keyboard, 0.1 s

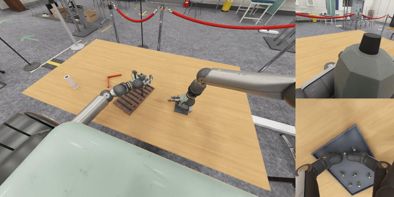R 241 631 352, -13 99 -4, -67 -5 74, 6, tips 0 -12 129, 23 103 129, 0 11 131, -23 102 129. L 21 471 514, 83 2 56, 56 1 -83, 0, tips 0 -3 138, 23 33 50, 0 16 77, -23 33 49. Base. Head 20 55. Camera 636, 0 82 57, 100 0 0

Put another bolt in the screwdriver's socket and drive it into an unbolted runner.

L> f1 w1
